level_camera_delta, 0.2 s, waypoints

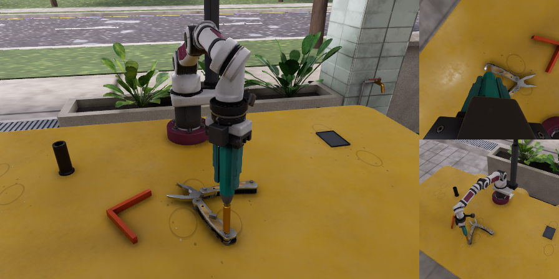R 33 364 494, 0 100 -2, -78 1 62, 30. Camera 548, 0 48 88, 100 0 0

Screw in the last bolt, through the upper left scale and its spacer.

R500504500500500500470
